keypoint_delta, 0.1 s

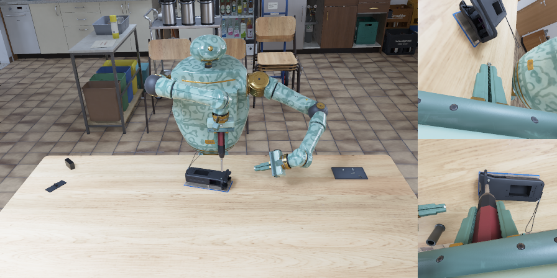R 20 842 1471, 0 100 3, -100 0 2, 30. L 182 997 1513, -87 40 29, -6 -67 74, 2. Base. Camera 1078, -2 48 87, 100 4 0

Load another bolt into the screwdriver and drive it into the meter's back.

R524485512470499501529499500 L466516495495483500487468502 B500500500
